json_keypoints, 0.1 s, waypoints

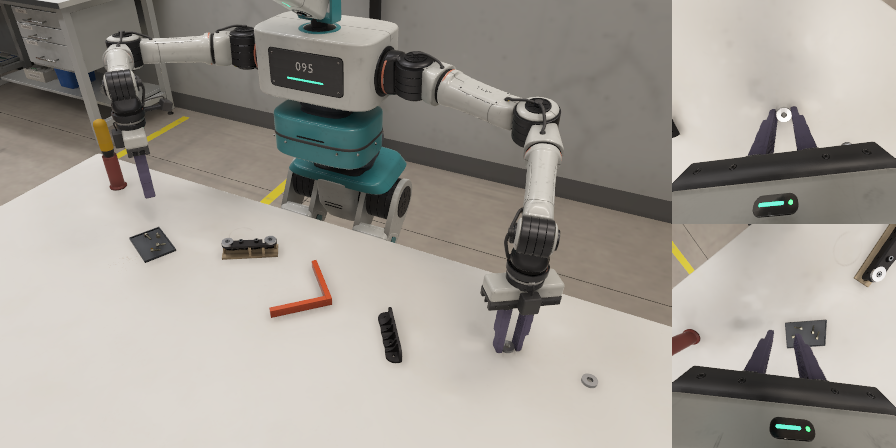R 447 -278 122, 0 0 -100, 63 78 0, 38. L 434 605 12, 0 0 -100, -56 83 0, 26. Base. Camera 1188 650 799, -71 -39 -59, -47 88 -2
{"right": {"points": [447.2, -277.6, 242.4, 429.1, -300.2, 122.3, 465.7, -255.1, 122.4]}, "left": {"points": [434.3, 605.3, 132.1, 421.2, 624.4, 12.1, 447.3, 586.2, 12.1]}, "base": [0.0, 0.0, 0.000]}

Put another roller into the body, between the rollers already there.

{"right": {"points": [447.1, -276.6, 242.5, 429.1, -299.2, 122.4, 465.7, -254.2, 122.5]}, "left": {"points": [434.8, 602.2, 154.4, 424.6, 617.1, 34.4, 445.0, 587.2, 34.4]}, "base": [0.9, 0.0, 0.000]}
